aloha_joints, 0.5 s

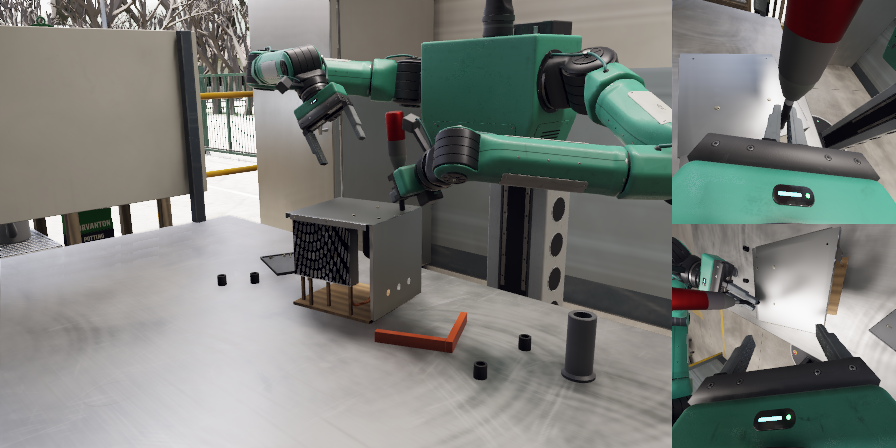R joints 99 46 -93 116 -70 57 45, 509 -63 297, 1 58 -81, 37 -76 -54, 90. L joints 58 49 -63 105 -53 67 118, 505 100 216, -29 -84 -46, -96 27 10, 10. Torso joints 616. Camera 1343 864 438, -64 -73 -24, -75 67 -3
[1.015, 0.860, -1.102, 1.827, -0.924, 1.161, 2.059, 0.09, 1.727, 0.810, -1.615, 2.031, -1.217, 1.000, 0.780, 0.82, 0.616]

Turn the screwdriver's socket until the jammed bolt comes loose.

[0.988, 0.990, -1.141, 2.028, -1.124, 0.783, 2.377, 0.00, 1.726, 0.809, -1.615, 2.028, -1.216, 1.000, 0.778, 0.82, 0.615]
